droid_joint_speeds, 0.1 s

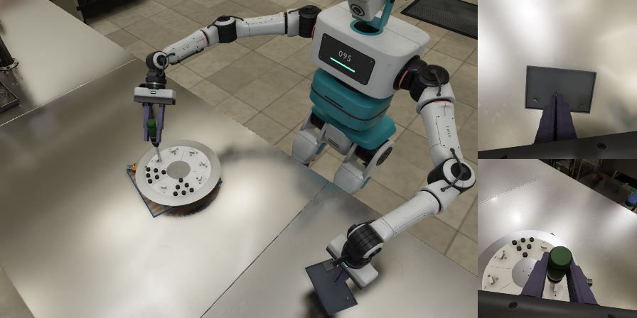R joints 81 42 -79 49 -67 56 -48, 721 -291 183, 50 50 -71, 70 -71 0, 30. L joints 71 48 -73 60 -101 87 4, 555 415 51, -2 -3 -100, -11 -99 3, 2. Torso joints 339. Base. Camera 1029 515 1025, -43 -49 -76, -77 64 1

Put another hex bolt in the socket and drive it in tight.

[0.00, 0.00, 0.00, 0.00, 0.00, 0.00, 0.00, 1.00, -0.13, 0.13, 0.15, 0.58, 0.12, -0.33, -0.07, 1.00, 0.000, 0.000, 0.000, 0.00]
